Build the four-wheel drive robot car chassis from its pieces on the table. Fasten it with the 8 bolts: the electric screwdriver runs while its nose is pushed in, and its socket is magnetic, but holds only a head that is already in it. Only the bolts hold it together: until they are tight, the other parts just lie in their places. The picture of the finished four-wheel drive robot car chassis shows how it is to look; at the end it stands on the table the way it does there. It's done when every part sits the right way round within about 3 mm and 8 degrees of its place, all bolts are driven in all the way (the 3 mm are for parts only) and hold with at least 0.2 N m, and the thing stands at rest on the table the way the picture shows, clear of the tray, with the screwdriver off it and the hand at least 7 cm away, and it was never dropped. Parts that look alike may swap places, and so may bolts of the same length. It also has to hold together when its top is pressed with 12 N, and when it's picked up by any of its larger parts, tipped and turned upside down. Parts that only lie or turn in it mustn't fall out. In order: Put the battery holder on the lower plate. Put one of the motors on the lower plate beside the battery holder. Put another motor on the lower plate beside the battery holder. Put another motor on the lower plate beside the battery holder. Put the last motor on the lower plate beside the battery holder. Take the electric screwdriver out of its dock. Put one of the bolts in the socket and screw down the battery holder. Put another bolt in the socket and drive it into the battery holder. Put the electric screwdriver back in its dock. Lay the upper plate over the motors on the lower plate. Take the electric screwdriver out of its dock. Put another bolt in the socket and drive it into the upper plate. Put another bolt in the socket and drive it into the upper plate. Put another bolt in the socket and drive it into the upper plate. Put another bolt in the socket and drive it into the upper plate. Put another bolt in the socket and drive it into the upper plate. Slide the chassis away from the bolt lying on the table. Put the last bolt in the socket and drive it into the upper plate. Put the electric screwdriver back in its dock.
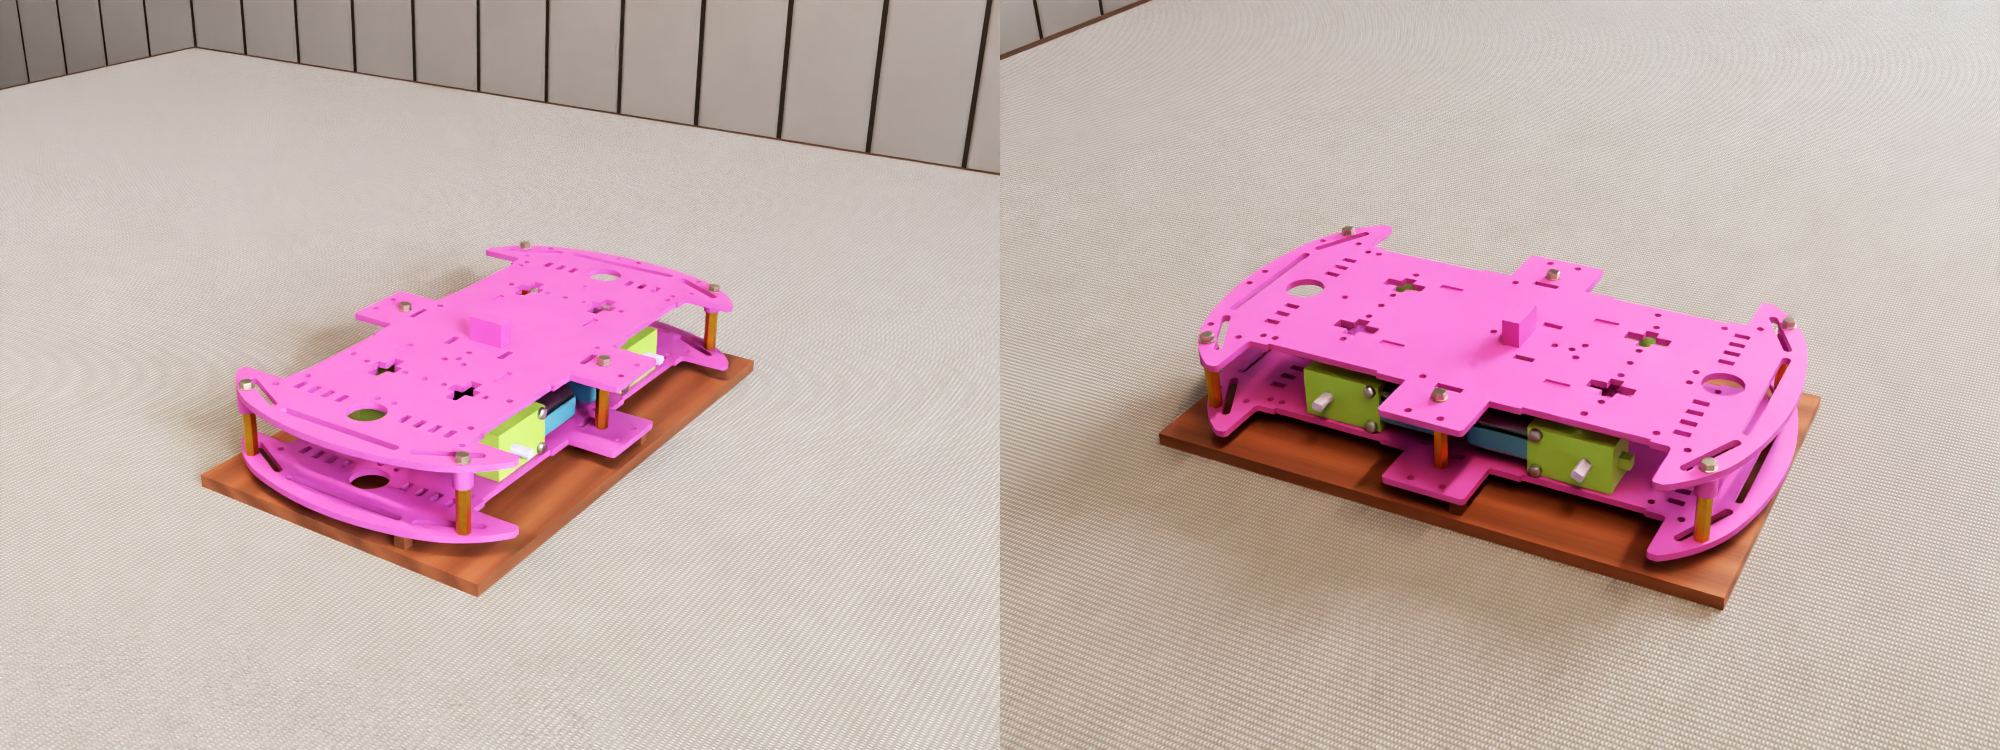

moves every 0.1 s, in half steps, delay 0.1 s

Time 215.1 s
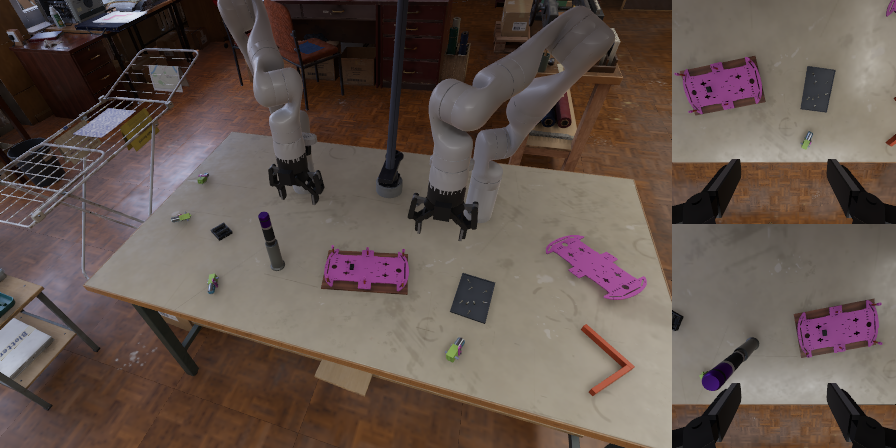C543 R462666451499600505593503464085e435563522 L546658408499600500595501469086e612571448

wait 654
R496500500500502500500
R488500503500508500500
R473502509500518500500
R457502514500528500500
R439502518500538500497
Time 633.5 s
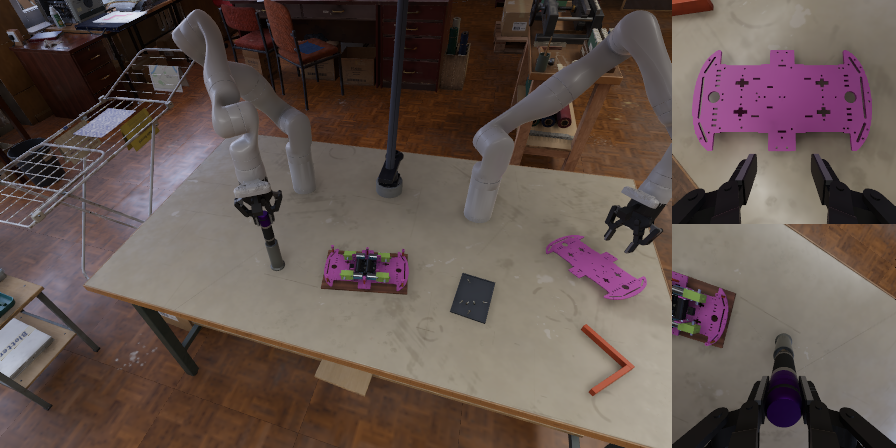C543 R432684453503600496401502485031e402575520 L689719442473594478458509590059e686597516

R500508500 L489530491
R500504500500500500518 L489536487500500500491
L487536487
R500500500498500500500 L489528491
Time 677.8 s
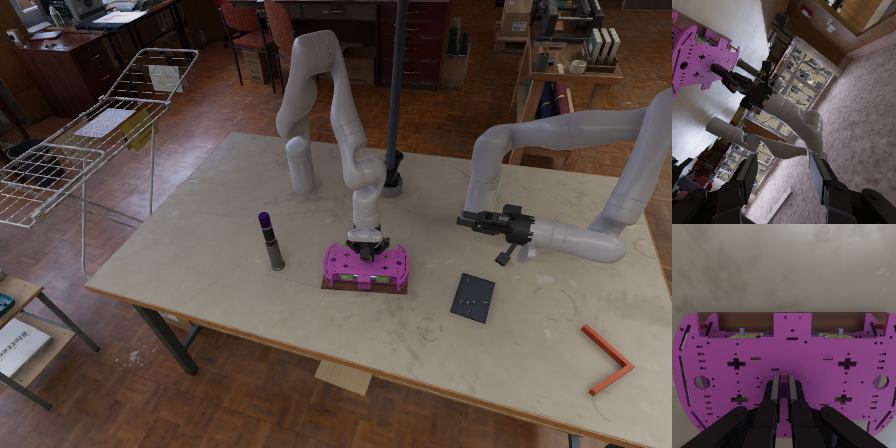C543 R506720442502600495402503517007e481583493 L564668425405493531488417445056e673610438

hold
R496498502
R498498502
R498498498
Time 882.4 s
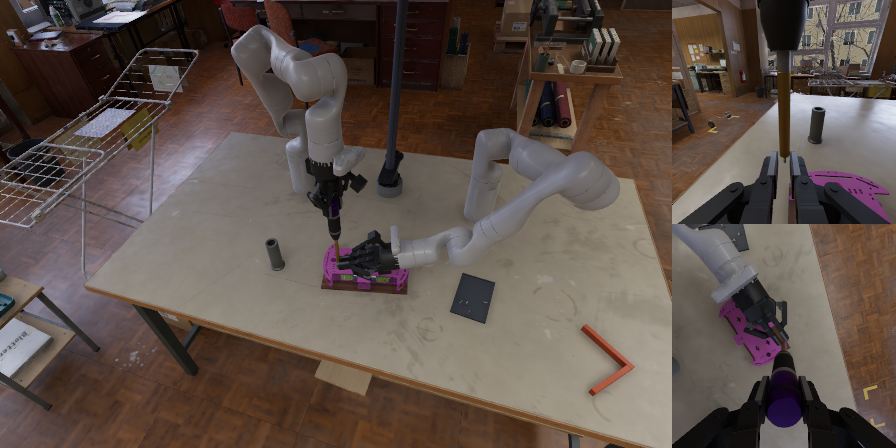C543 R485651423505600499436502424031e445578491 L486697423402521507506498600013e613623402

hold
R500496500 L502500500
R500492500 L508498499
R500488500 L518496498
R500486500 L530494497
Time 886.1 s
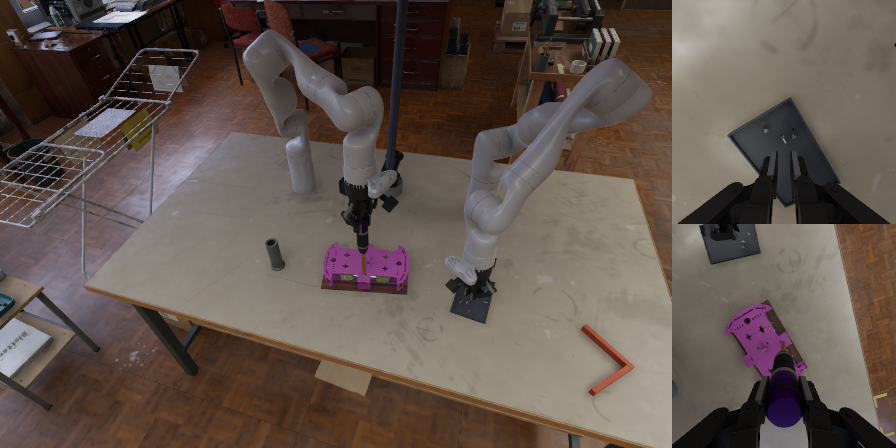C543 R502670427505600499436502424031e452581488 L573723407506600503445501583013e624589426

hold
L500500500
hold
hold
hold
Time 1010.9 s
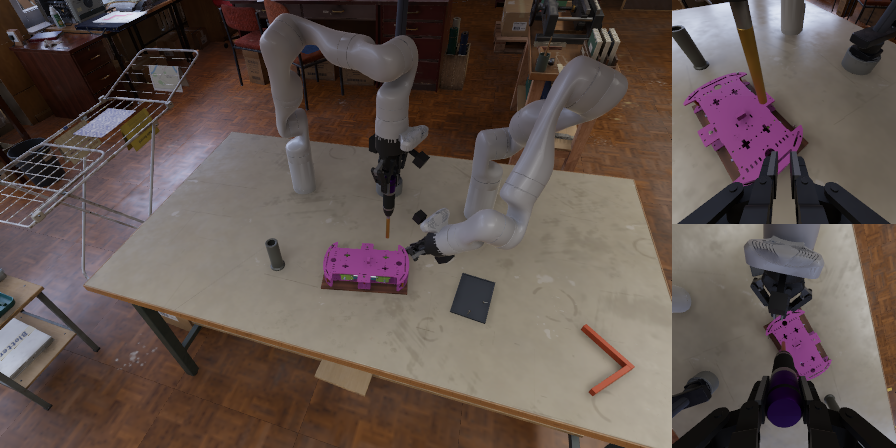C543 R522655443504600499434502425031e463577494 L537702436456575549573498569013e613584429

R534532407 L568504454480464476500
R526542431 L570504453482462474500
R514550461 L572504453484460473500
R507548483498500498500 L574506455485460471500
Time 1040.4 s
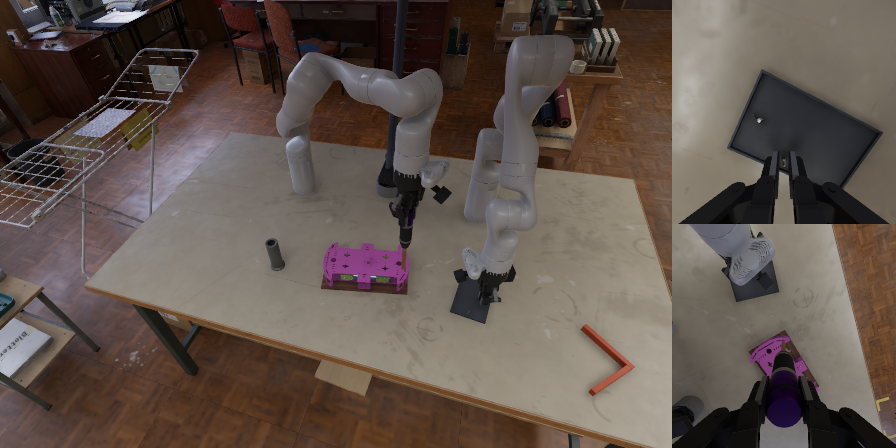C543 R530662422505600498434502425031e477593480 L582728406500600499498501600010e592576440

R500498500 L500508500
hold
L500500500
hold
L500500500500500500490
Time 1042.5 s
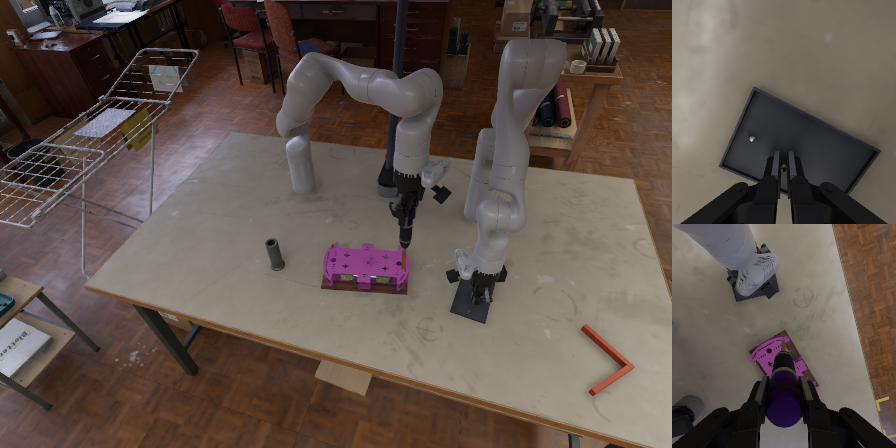C543 R530661422505600498434502425031e477593480 L577729408501600499498501600006e588578440

hold
L500500500
hold
hold
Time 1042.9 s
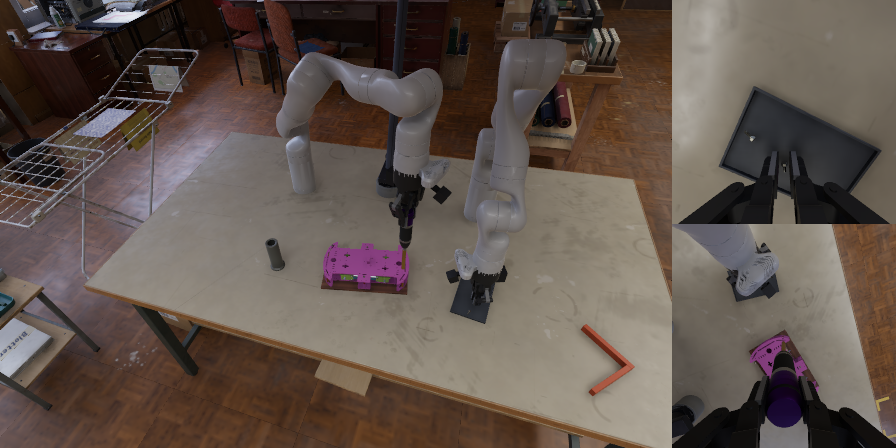C543 R530661422505600498434502425031e477593480 L577729408501600499498501600011e588578439

hold
L500494500
L500486500
L506478497
L516474499
L522476500
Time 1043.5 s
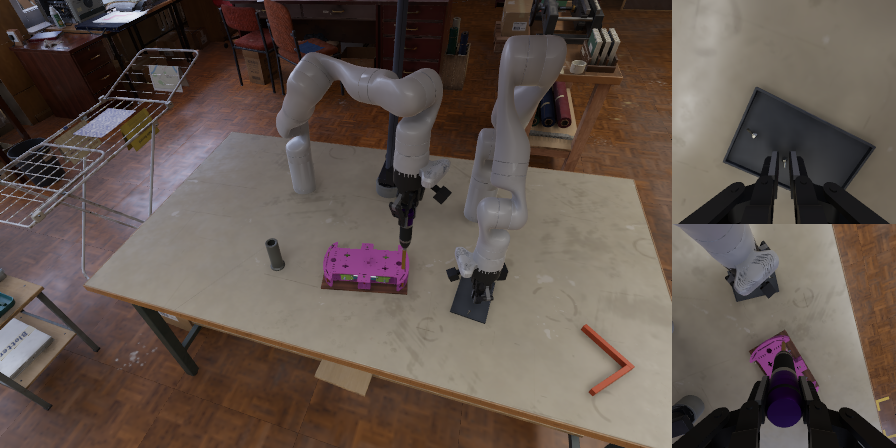C543 R530661422505600498434502425031e477593480 L578727408501600499498501600011e589576442

L520484500
L514494503
hold
L500498500
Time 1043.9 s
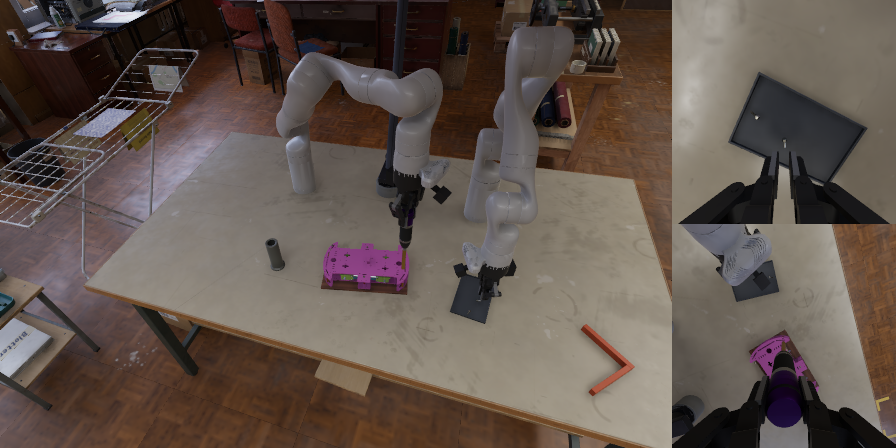C543 R530662422505600498434502425031e477593480 L582723408501600499498501600011e593574444

hold
hold
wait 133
L500502500
L500510500
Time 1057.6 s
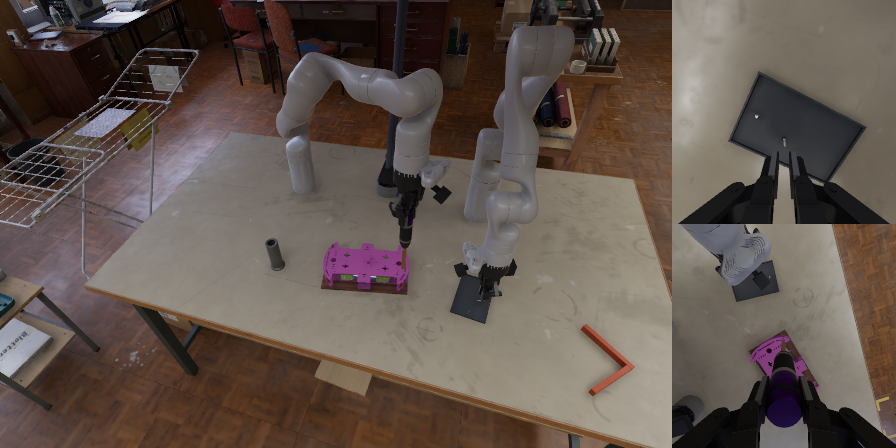C543 R530661422505600498434502425031e477593480 L582723408501600499498501600011e593574444

L500518500500496500503
L500522502500494500503
L500522502500496500503
L500520502500496500497
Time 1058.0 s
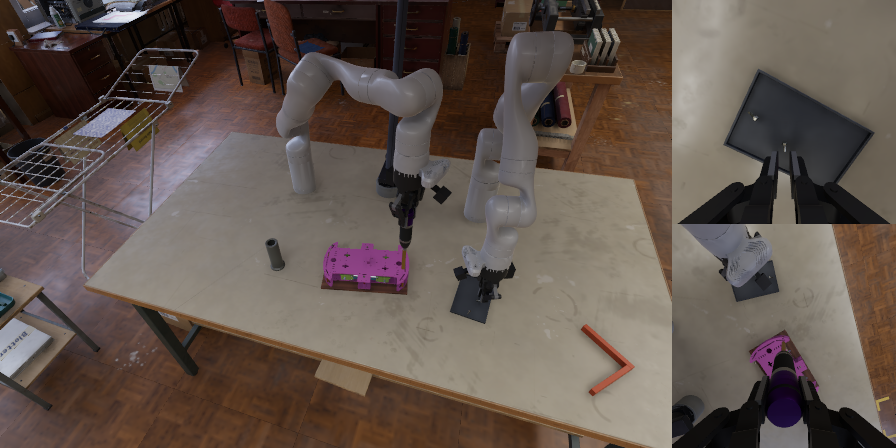C543 R530661422505600498434502425031e477593480 L582727408501600499495501600015e592575442

L500514500
L500508500
hold
L500502500
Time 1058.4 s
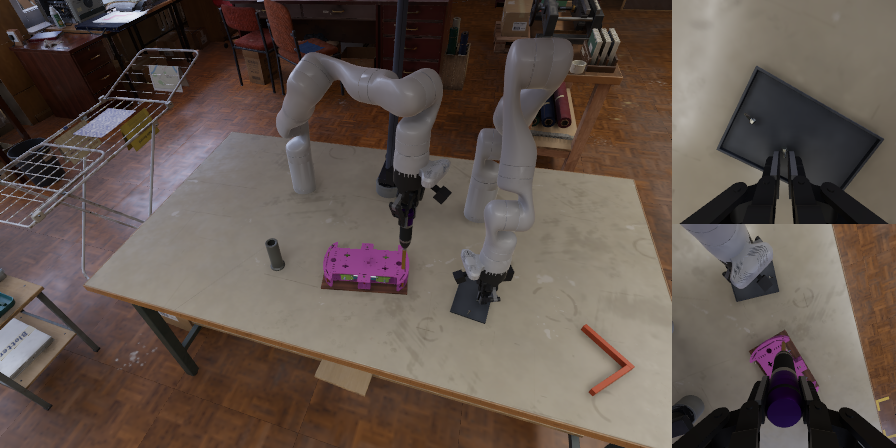C543 R530661422505600498434502425031e477593480 L582730408501600499494501600008e591577439

hold
hold
L500502500500500500495
hold
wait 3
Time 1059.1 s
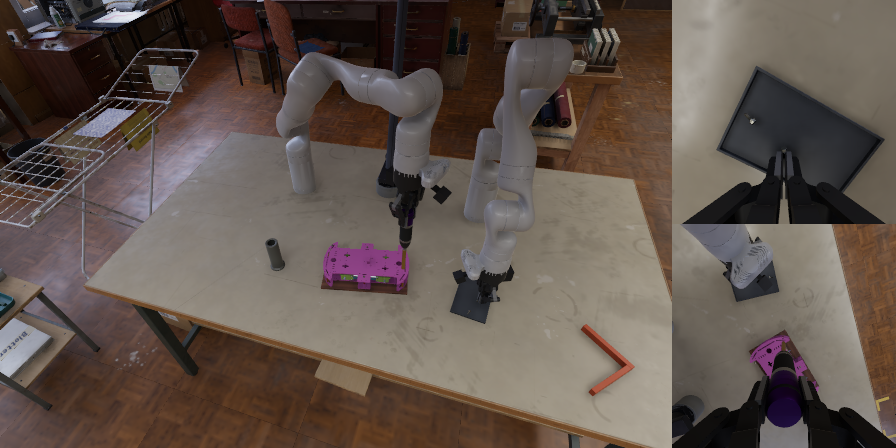C543 R530661422505600498434502425031e477593480 L582730408500600499494501600002e591577439

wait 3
L500498502
L500486502
L500472500
L500466498
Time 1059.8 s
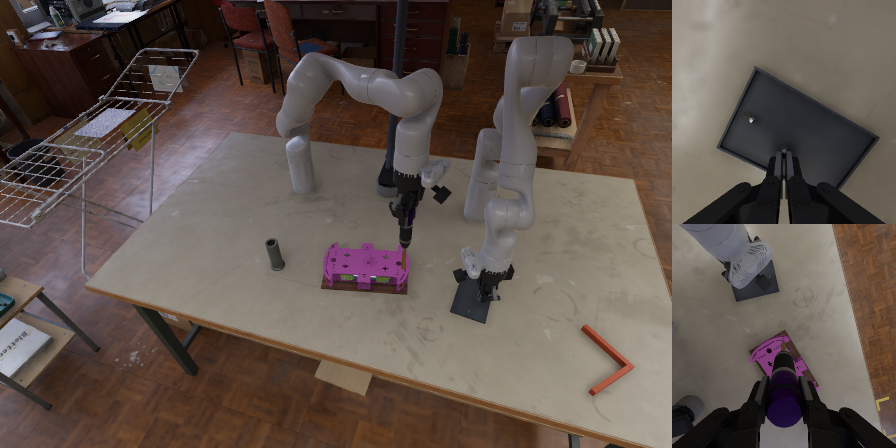C543 R530661422505600498434502425031e477593480 L582728408501600499494501600002e591577440

L500474500
hold
hold
hold
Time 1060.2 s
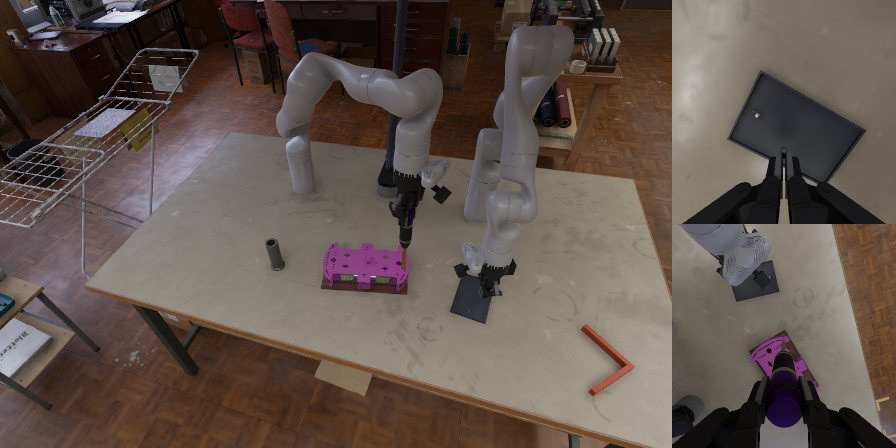C543 R530661422505600498434502425031e477593480 L582723408501600499494501600002e592574444

L500500500
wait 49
L500496500
L500486500
L498474504502502502500
L490468521512508505500
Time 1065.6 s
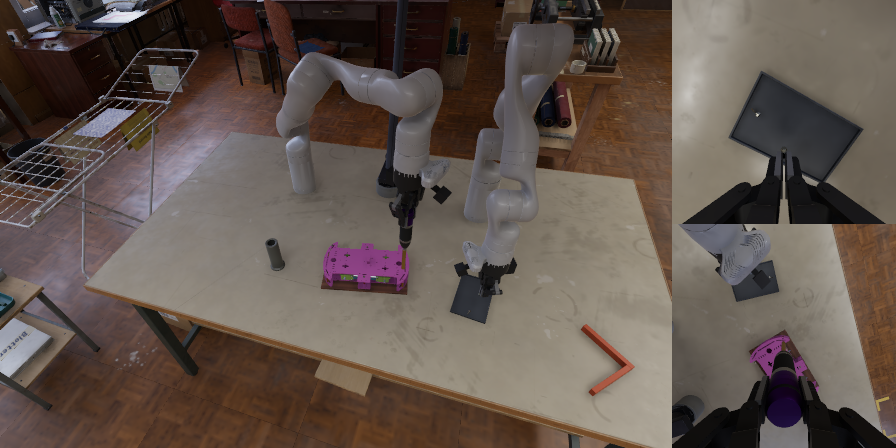C543 R530661422505600498434502425031e477593480 L582721408500600499494501600002e593573445

L484464542521514510500
L477464554529520513500
L475466560532524517500
L470472565534524521500
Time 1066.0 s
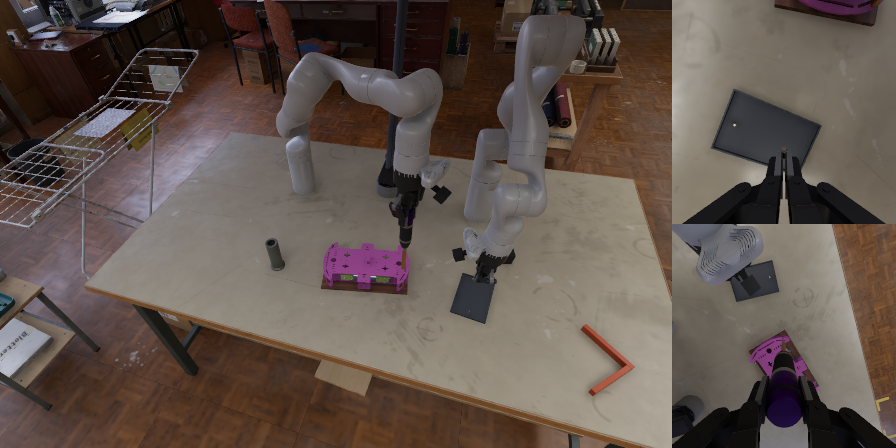C543 R530662422505600498434502425031e477593480 L578714417494599515506486599002e598571448

L468476565534522523500e526514474
L463484562533522527500
L461488558531522529500
L461492552529520533500
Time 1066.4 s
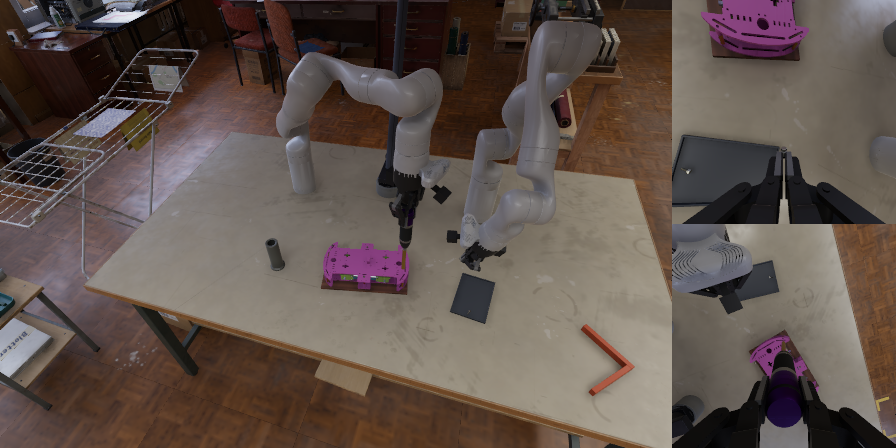C543 R530661422505600498434502425031e477593480 L571709431482591538526467591002e604573444

L458494548527518536500
L460496544524516538500
L459496540522514540500
L463494532520512542500
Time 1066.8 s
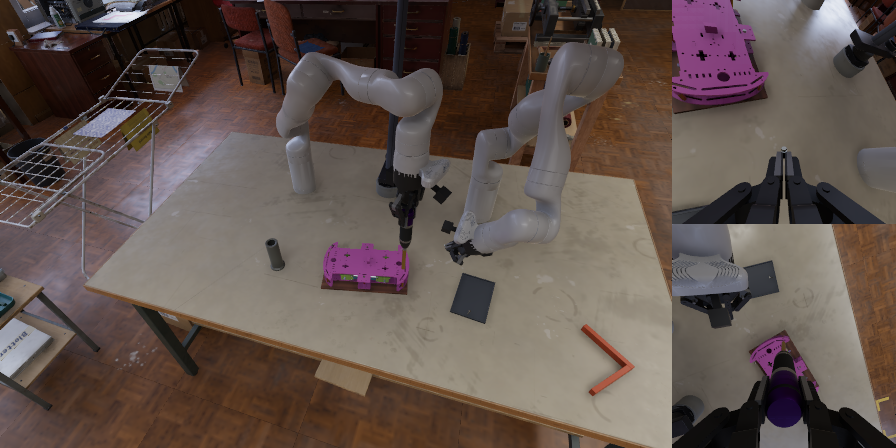C543 R530661422505600498434502425031e477593480 L563707441467576556547462580002e611580434

L462494526518512543500
L464492519514510545500
L465490515512508547500
L471488511513506549500e558576453
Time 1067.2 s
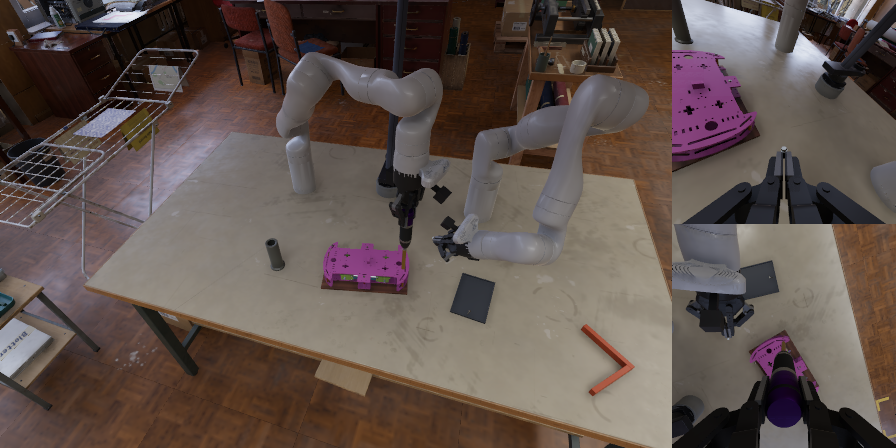C543 R530661422505600498434502425031e476593480 L555705446452557567564471571002e622592422

L471486509511504549500
L474488504508504547500
L478488502508504541500
L484490501507502532500
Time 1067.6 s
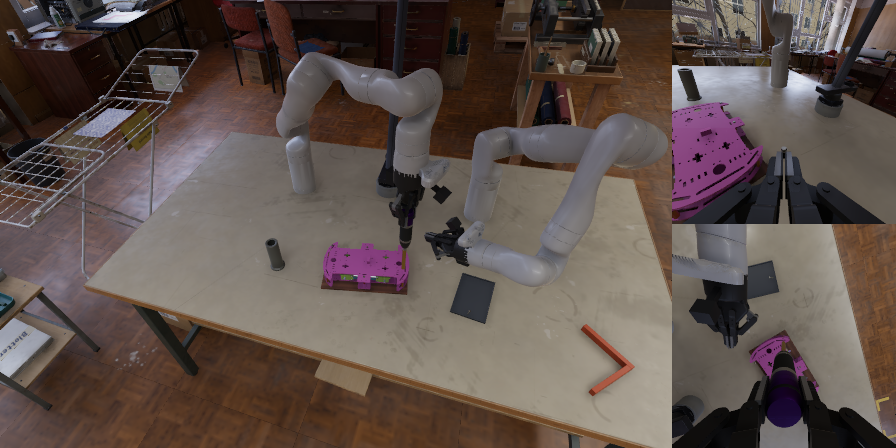C543 R530661422505600498434502425031e476593480 L550701447439533572574490567002e633609413

L488492499504500522500
hold
hold
hold
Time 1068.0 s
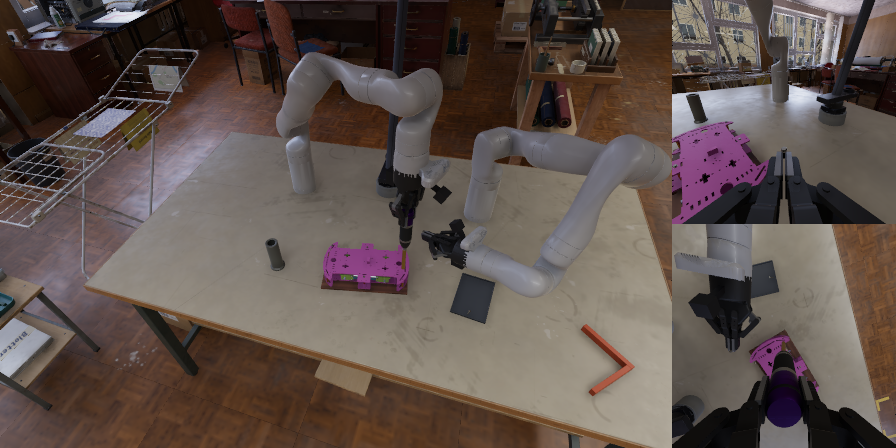C543 R530661422505600498434502425031e477593480 L548700447436523573575498566002e638619409

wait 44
R500496502
R497490510
R494482525
R490468541e468464525
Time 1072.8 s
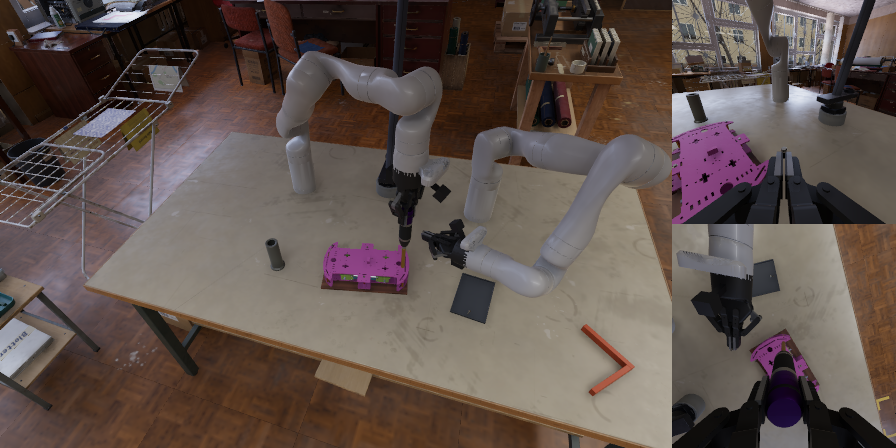C543 R529661424505600499434502425031e476592480 L548700447436523573575498566002e638619409

R485458558
R481448574
R480444586
R480446592
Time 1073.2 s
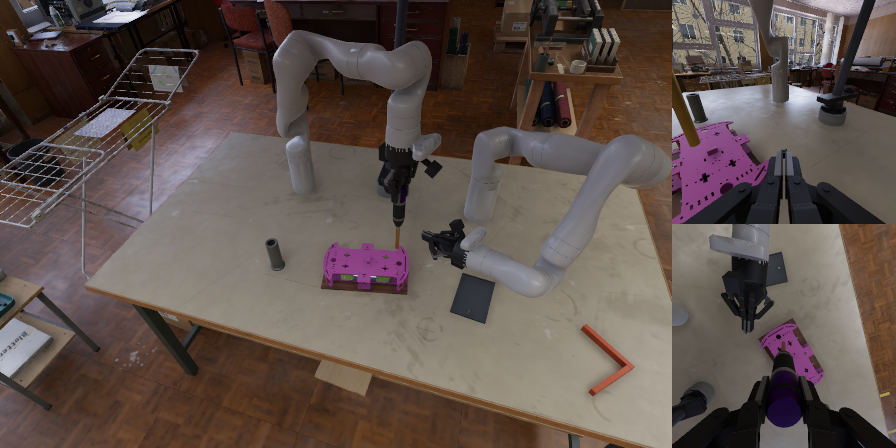C543 R526652437505600498434501425031e469583488 L548700447436523573575498566002e638619409

R488454591
R513470579
R543484556
R574496517
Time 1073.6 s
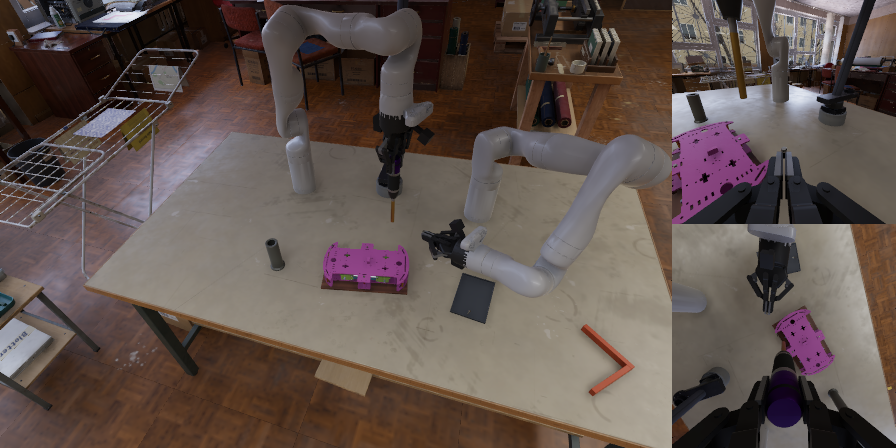C543 R526644454505600498434502425031e463572502 L548700447436523573575498566002e638619409

R587500480
R581510464
R565516468
R540520480
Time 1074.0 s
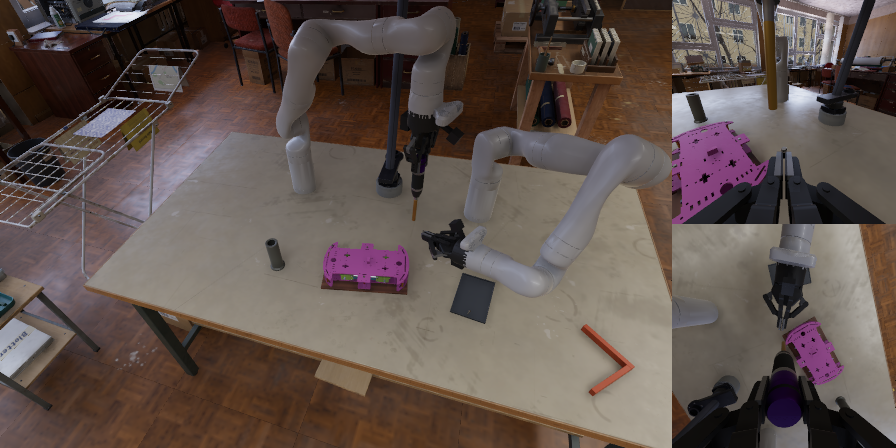C543 R542645451504600499434502425031e478580495 L548700447436523573575498566002e638619409

R519520488 L500500500
R506512495
hold
hold
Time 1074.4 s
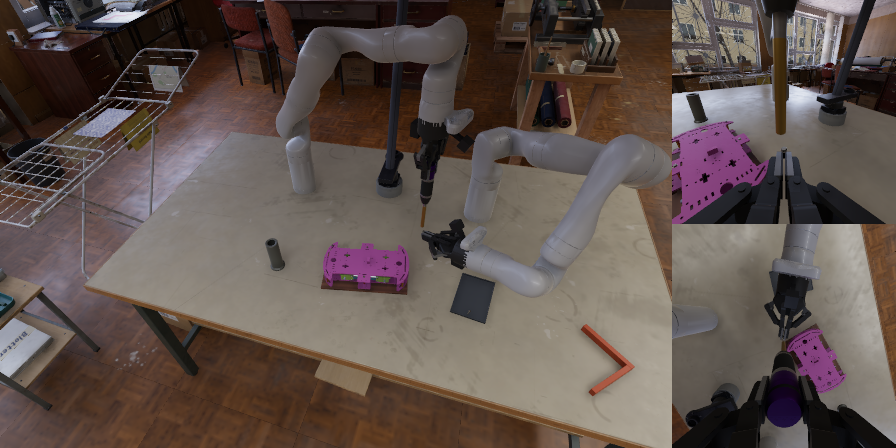C543 R546648449504600498434502425031e483583493 L548700447436523573575498566002e638619409

R500496502
hold
hold
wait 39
R504504498
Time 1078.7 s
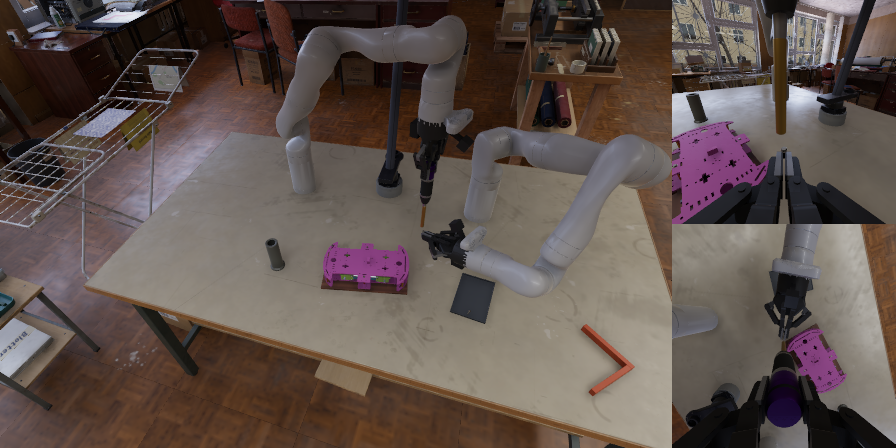C543 R546648449505600498434502425031e483583493 L548700447436523573575498566002e638619409

R508512497
R508518497
R504514500
R502510500
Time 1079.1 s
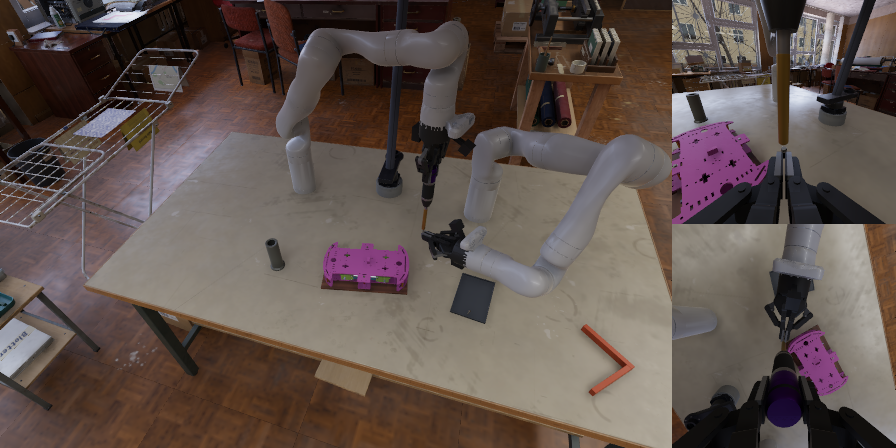C543 R548651449504600498434502425031e483584492 L548700447436523573575498566002e638619409

R500510500
R500508500500510500500
R500502500500524500500
R500502500500534500500
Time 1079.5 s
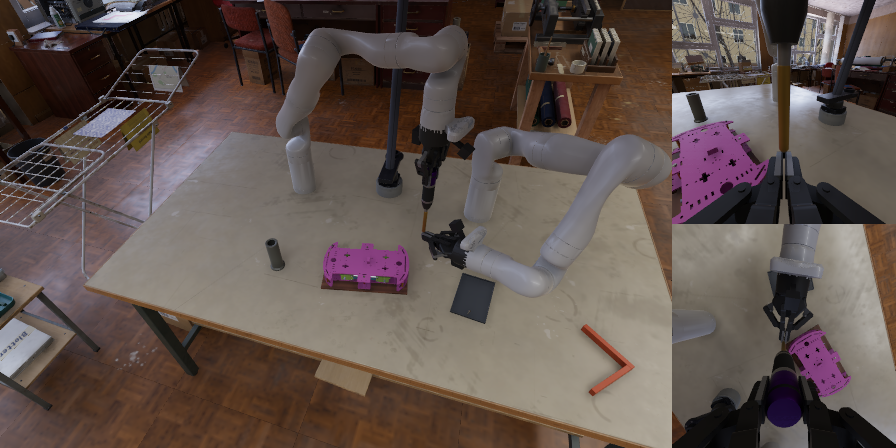C543 R548653449504600498430502428031e483584492 L548700447436523573575498566002e638619409

R498502500500538500500
R500500500500538500500
R500500500500538500500
R500500500500538500500e502502500
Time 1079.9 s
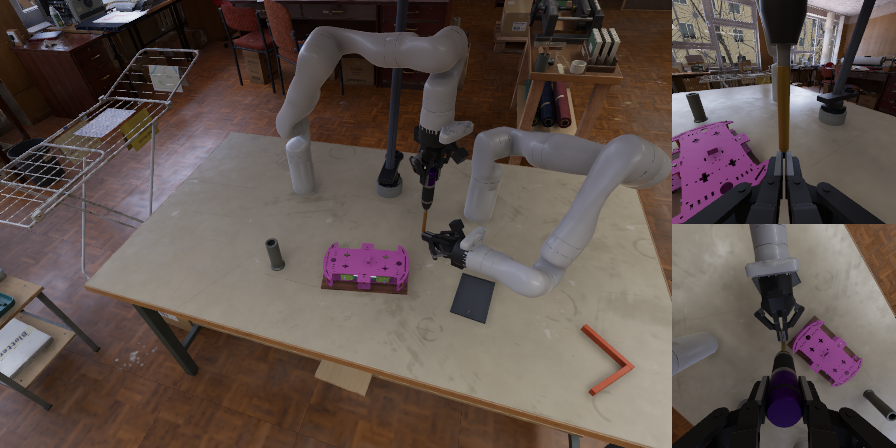C543 R547653449504600497413502450031e483583493 L548700447436523573575498566002e638619409

R500500500500538500500
R500498498500538500500
R500500498500538500500
R500500500500536500500
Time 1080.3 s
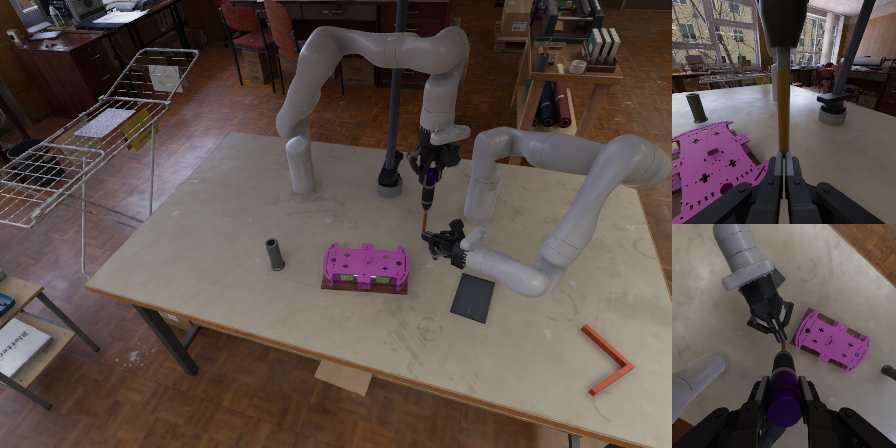C543 R547653449503600496403502476031e484583494 L548700447436523573575498566002e638618409

R500498500500536500500
R500498500500538500500
R500498500500538500500
R500498500498538500500
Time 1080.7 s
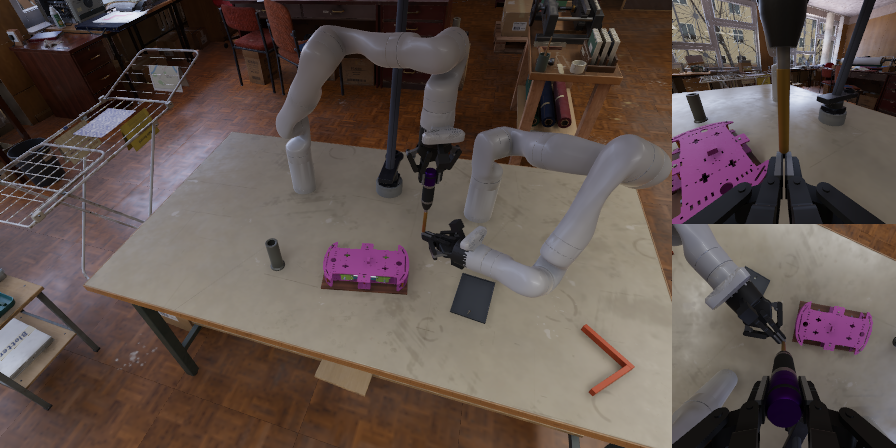C543 R547653449501600496400502504031e485583495 L548700447436523573575498566002e638619409

R502498502498538500500
R500498500500538500500
R500498498500536500500
R500500498500524500500
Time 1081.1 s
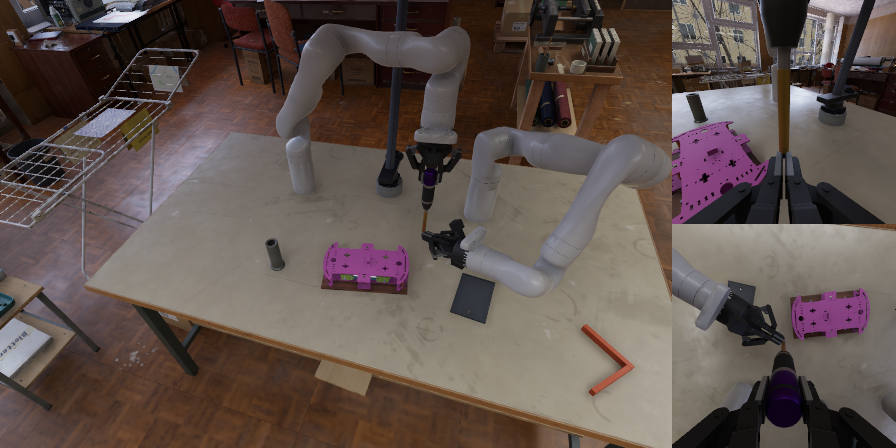C543 R547653449500600495405501531031e486583496 L548700447436523573575498566002e638619409

R500500500498504500500
R500500500498492500500
R500500500500488500500
R500500498500492500500
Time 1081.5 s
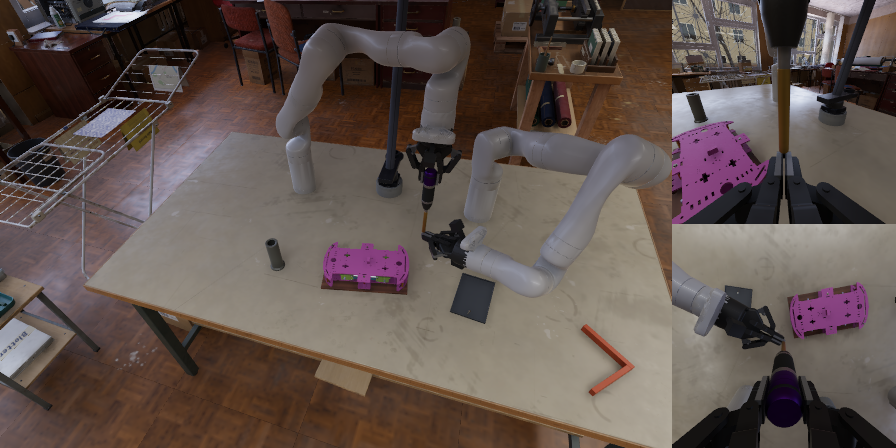C543 R547653449499600495406501534031e487582496 L548700447436523573575498566002e638619409

hold
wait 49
L500500500500500502507
hold
hold
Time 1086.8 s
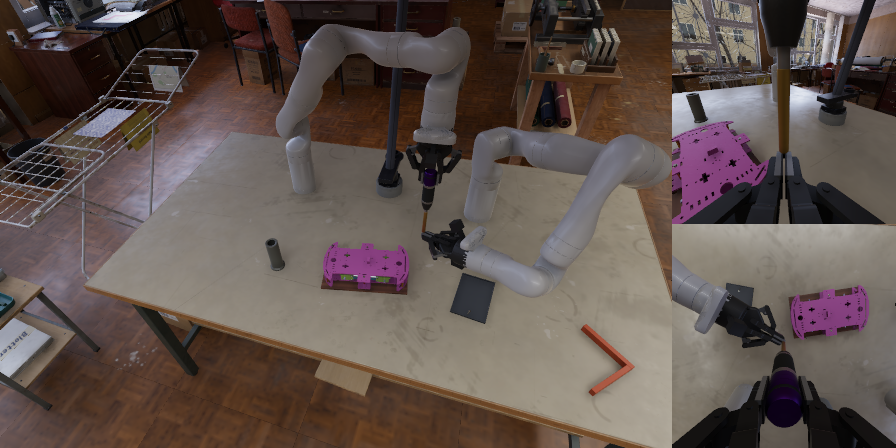C543 R547653449500600495405501532031e487583496 L548700447436523573575498566002e638619409

hold
L500500500
hold
L500500500
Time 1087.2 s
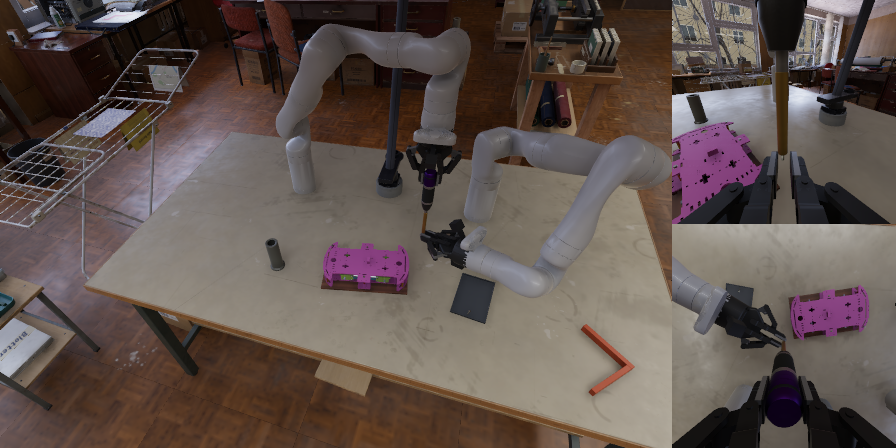C543 R547653449499600495405501532031e487583496 L548700447436523573575499566013e638619409

R500494500 L504498496
R500490500 L509498489
R500488500 L516496480
R500488500 L522494476
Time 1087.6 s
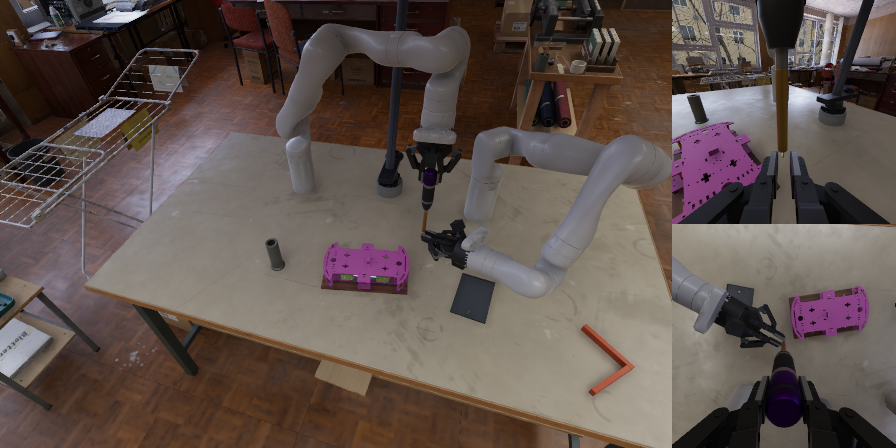C543 R547652449500600495405501532031e487582496 L549700446436523573575499566013e639619410

R495494492 L525494470496506496500
R488500483 L523500466489514493500
R477510466 L517504468483522490500
R467514451 L514508473479526486500
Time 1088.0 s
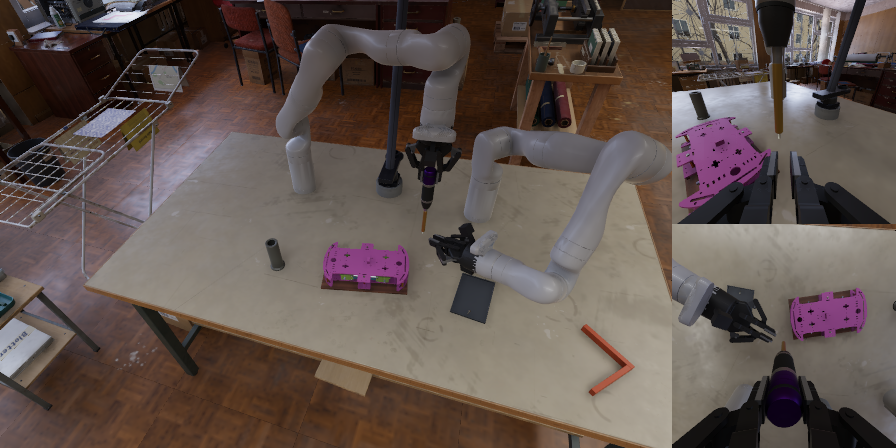C543 R546651447499600495405501532031e487583496 L554699440439527575577499563013e638617410

R454520434 L510508475477530486500
R447526423 L508510475475532486500
R445530421 L508510475473532486500
R449534424 L510508473473530488500
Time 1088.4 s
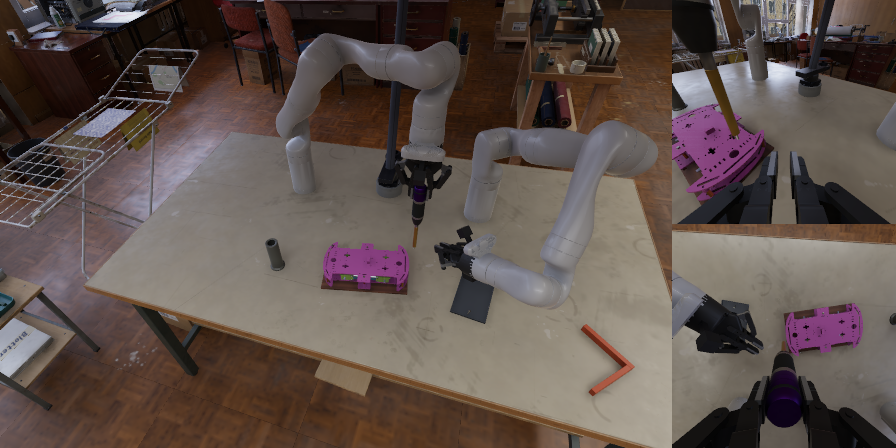C543 R537656434499600495405501532031e484587489 L557701435458544579588500547013e627610410

R463542447e475520468 L512506473471530489500
R479552472 L513506471471532491500
R495548494 L513502467469532493500
R500534500 L515504465469532495500e452462524
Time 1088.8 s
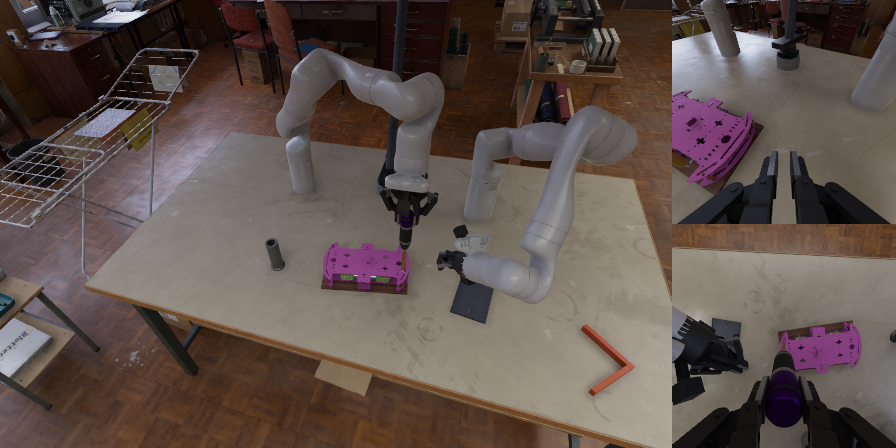C543 R529665423500600495405501532031e479591482 L559702430479563575596501527013e616603413

R500516500 L513502465467534495500
L515504465466534497500
L516504460466534499500
L516504460466536501500
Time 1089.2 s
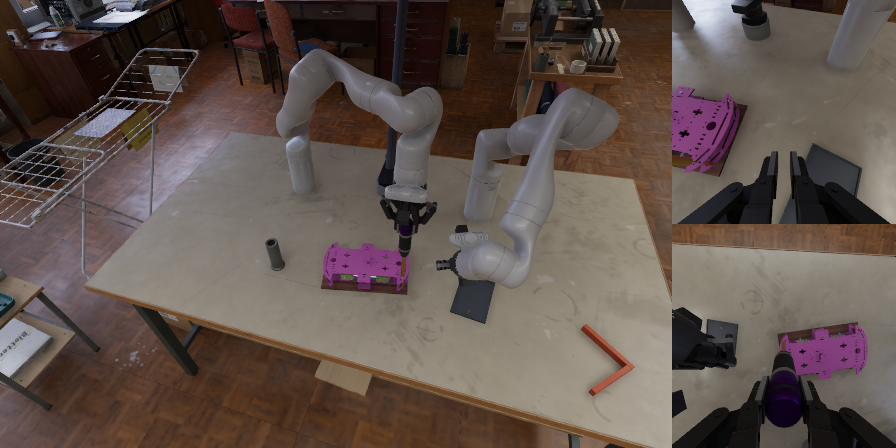C543 R529670423499600495405501532031e478591482 L563704423497579562600501503013e607595418

L514508461464536505500
L514508459463536507500
L516516456465536509500
L516520456465538511500
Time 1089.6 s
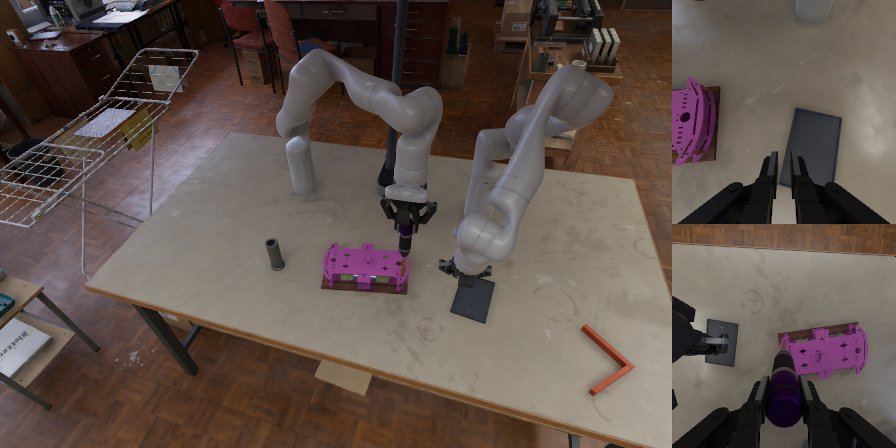C543 R529670423500600495405501532031e478591482 L566706415507592539597502477013e606588425

L518528456465538515500e537476527
L516534456463538517500e558488517
L514546461469532517500e562506500
L507552469475528514500e543514492
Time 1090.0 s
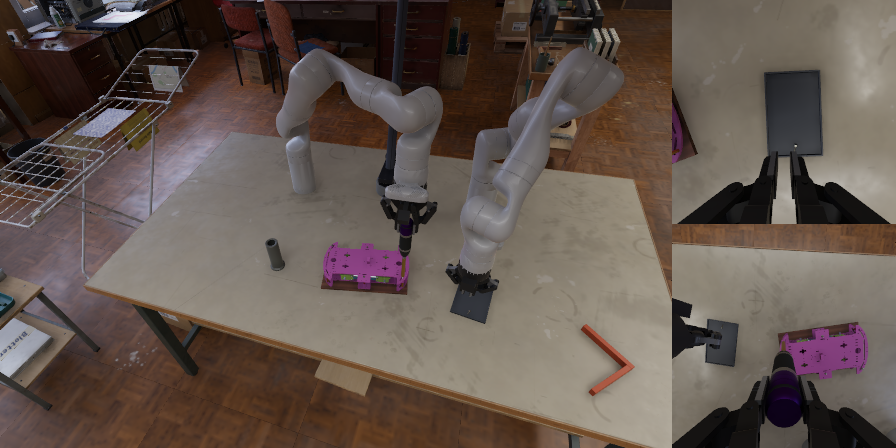C543 R529670423500600495405501532031e478591482 L571712405505599513587502450013e613583430

L506548481483518510500
L501536494
L502522500
hold
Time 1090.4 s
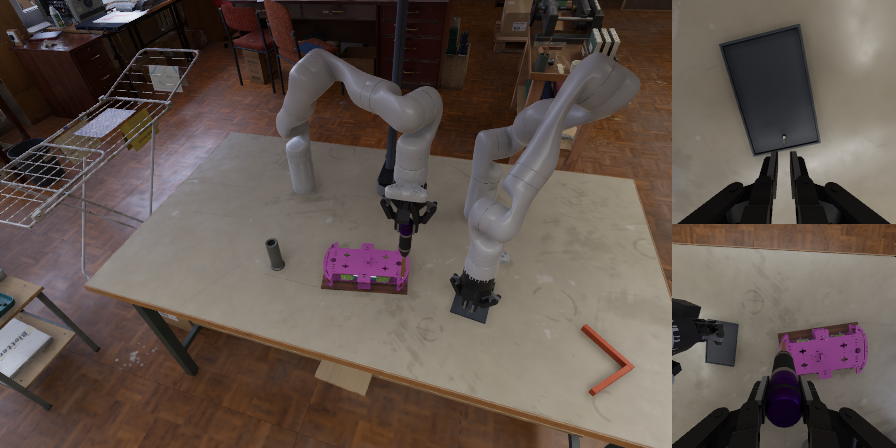C543 R529670423500600495405501532031e478591482 L572722401499600501579501438013e618586428

hold
hold
hold
hold
hold
